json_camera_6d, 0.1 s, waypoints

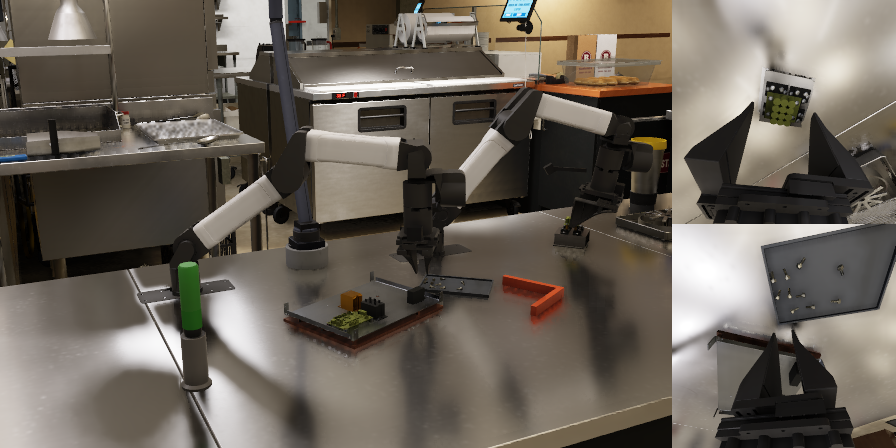R 179 92 1527, 4 97 25, 96 3 -26, 20. L 597 -12 1831, -12 93 33, 45 -25 86, 74. Camera 1307, -2 -96 -26
{"right": {"position": [0.179, 0.092, 1.527], "rotation": [0.261, -0.256, 0.931, 0.964, 0.026, -0.263], "gripper": 0.020}, "left": {"position": [0.597, -0.012, 1.831], "rotation": [-0.885, -0.254, 0.390, 0.449, -0.249, 0.858], "gripper": 0.074}}

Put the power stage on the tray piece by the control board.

{"right": {"position": [0.168, 0.084, 1.485], "rotation": [0.243, -0.258, 0.935, 0.967, -0.012, -0.254], "gripper": 0.025}, "left": {"position": [0.598, -0.007, 1.834], "rotation": [-0.885, -0.254, 0.390, 0.449, -0.249, 0.858], "gripper": 0.074}}
